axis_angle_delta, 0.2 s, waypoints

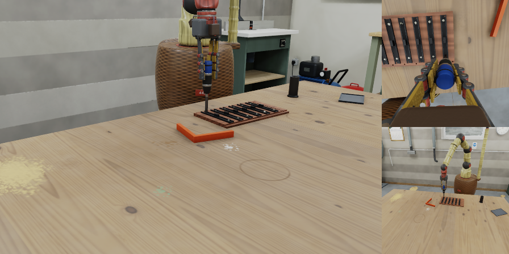R 523 -53 154, 4 3 -100, 45 -90 -1, 31. Base. Camera 1772 -334 389, -93 17 -32, 17 98 2

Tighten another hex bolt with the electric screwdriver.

position: -0.1 0.1 -0.4; gripper: 0.0
